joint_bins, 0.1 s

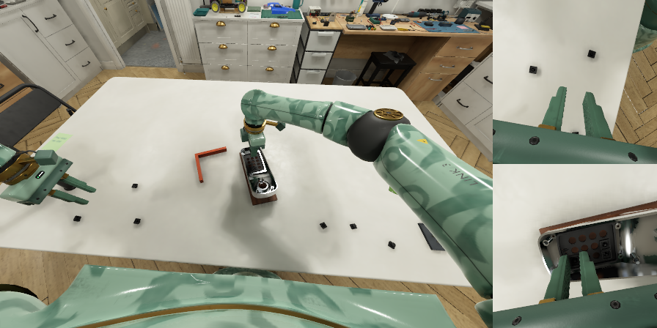R joints 87 0 -97 57 111 -91 -22, 557 8 820, 0 0 -100, -96 -29 0, 15. L joints 20 112 -46 115 139 -59 -79, 311 458 893, 0 -33 -94, -100 0 0, 24. Torso joints 288. Base. Camera 158 6 1311, 57 4 -82, 7 -100 0

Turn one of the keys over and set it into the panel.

127 127 128 127 127 129 127 23 127 131 120 127 112 138 128 57 128 128 128 128
